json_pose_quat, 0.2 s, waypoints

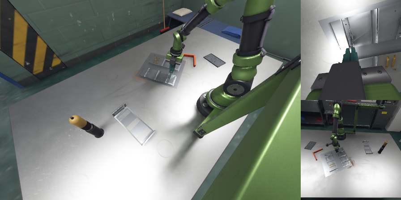R 339 -13 47, -1 2 -100, 92 40 0, 5. Camera 31 455 531, 39 -35 -85, -66 -75 0
{"arm": {"position": [0.339, -0.013, 0.047], "rotation": [0.010, -0.547, -0.837, -0.007], "gripper": 0.005}}

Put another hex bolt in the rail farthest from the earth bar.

{"arm": {"position": [0.339, -0.008, 0.038], "rotation": [0.010, -0.529, -0.849, -0.007], "gripper": 0.000}}
